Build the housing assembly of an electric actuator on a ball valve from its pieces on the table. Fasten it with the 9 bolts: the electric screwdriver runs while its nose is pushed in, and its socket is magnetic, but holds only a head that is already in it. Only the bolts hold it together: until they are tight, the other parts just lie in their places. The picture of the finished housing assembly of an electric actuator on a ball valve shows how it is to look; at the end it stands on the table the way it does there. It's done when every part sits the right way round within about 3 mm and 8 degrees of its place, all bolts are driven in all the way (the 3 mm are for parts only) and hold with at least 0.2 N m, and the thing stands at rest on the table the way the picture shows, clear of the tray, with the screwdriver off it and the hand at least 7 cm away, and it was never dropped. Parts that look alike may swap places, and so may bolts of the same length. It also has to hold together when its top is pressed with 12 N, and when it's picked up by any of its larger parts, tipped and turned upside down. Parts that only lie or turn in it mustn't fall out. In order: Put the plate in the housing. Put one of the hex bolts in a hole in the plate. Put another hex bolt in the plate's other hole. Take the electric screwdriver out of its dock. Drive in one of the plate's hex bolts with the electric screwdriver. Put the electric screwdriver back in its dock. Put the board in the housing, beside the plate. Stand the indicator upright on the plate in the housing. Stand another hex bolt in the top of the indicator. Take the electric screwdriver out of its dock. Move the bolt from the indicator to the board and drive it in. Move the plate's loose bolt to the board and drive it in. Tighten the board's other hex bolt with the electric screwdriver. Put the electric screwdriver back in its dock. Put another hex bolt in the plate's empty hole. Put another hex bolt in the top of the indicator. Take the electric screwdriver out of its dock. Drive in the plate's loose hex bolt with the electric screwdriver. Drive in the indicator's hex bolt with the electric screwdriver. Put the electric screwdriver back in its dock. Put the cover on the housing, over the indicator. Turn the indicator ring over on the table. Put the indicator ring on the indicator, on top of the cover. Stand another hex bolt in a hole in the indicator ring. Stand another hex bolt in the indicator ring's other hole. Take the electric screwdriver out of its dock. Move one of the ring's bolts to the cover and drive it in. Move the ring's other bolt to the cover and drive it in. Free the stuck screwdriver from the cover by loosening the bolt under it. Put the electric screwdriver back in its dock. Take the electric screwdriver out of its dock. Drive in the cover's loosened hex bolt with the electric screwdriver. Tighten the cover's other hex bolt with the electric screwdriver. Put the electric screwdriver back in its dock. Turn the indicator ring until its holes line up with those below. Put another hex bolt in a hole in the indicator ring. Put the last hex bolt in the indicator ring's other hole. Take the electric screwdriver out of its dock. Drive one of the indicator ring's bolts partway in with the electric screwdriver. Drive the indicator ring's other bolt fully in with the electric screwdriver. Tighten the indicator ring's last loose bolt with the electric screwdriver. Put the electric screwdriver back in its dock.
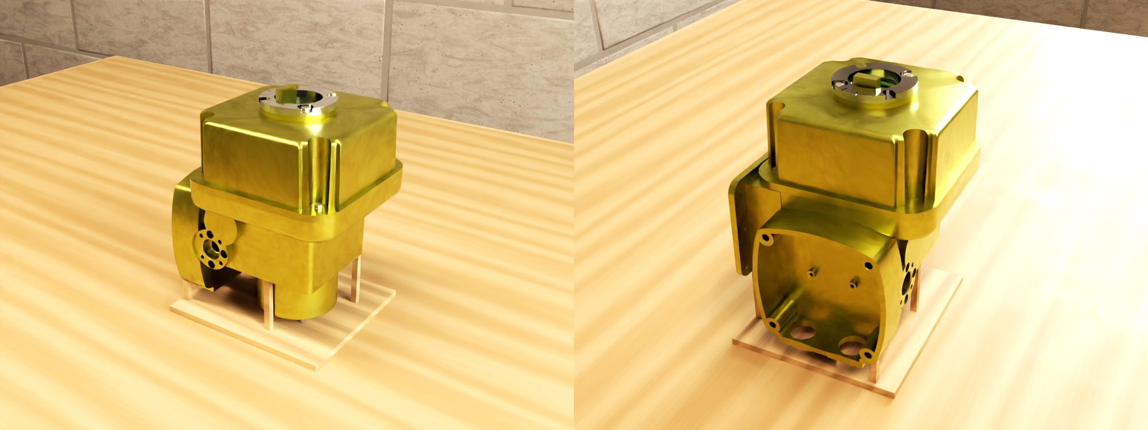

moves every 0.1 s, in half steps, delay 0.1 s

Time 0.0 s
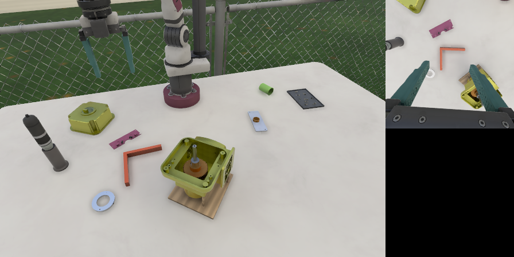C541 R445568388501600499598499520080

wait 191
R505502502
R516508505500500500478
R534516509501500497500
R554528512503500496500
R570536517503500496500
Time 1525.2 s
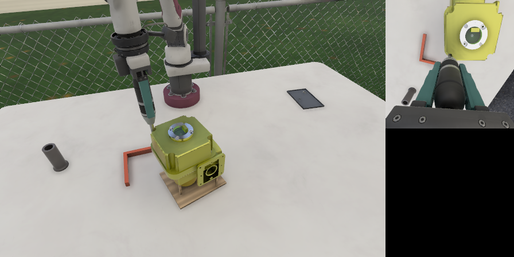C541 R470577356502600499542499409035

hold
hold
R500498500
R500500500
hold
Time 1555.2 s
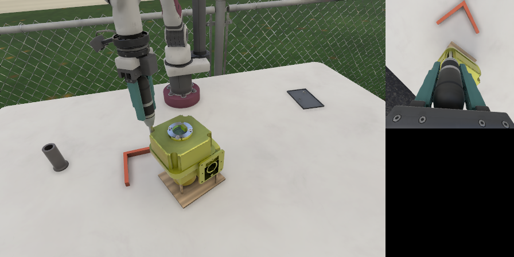C541 R471578357501600495543504590035

hold
hold
R500510496488498502500
R500508496489498501500
R501506497491500500500
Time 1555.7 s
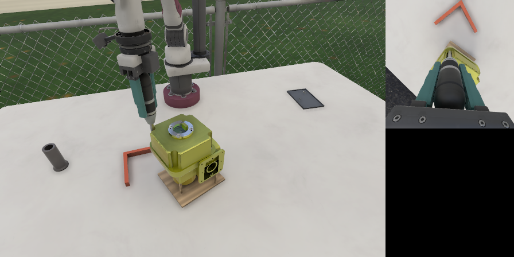C541 R471578357501600496542504591035

R501504497493500499500
R503502496495500498500
R503502496496500497500
R504502498496500497500
R504500498498498496500
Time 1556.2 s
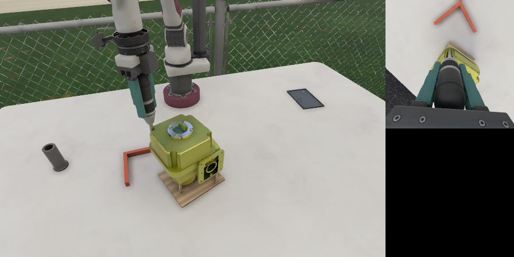C541 R470578357502600497543502590035

R504498500501498497500
R504498500502500495500
R505500502502500495500
hold
hold
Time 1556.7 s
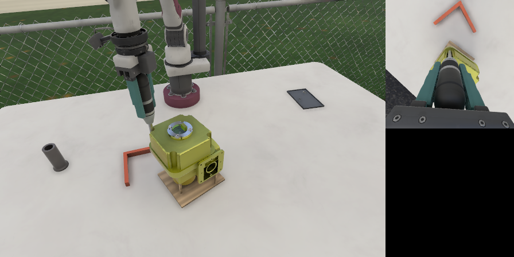C541 R470577357502600498542501591035

hold
hold
hold
R505498502
R505496502
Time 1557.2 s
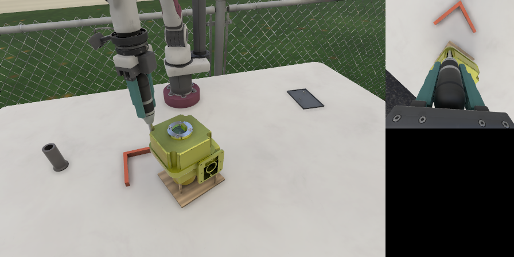C541 R470577357502600498542501591035

R505494502
hold
hold
R506492499
hold
